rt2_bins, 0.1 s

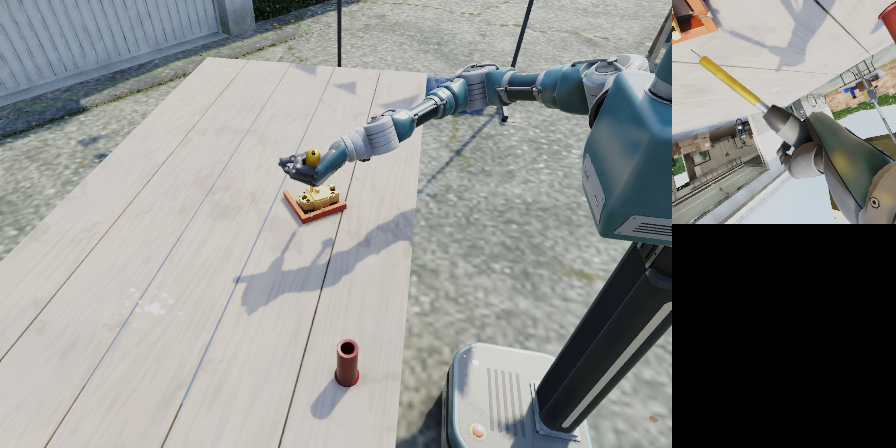R 697 -74 983, 99 1 14, 7 82 -57, 0, tips 10 47 121, 17 51 124, 6 39 72, -10 40 71, -22 38 68. Base. Camera 422 677 1538, 15 -71 -69, -98 -20 -1

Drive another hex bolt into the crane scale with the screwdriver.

0 132 119 129 138 130 121 254 128 128 128 128 128 128 128 128 128 128 128 128 128 128 128 128 128 128
